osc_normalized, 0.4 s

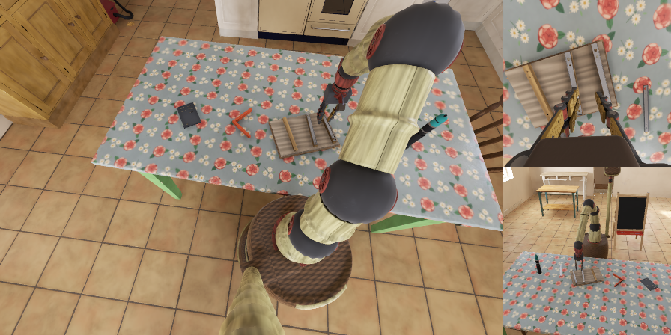R 478 -339 881, 0 -1 -100, -33 -94 1, 36. Base. Camera 33 169 1623, 38 -13 -91, -31 -95 0

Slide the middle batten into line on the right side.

[0.093, 0.184, -0.173, -0.001, 0.006, 0.156, 0.46, 0.000, 0.000, 0.000]
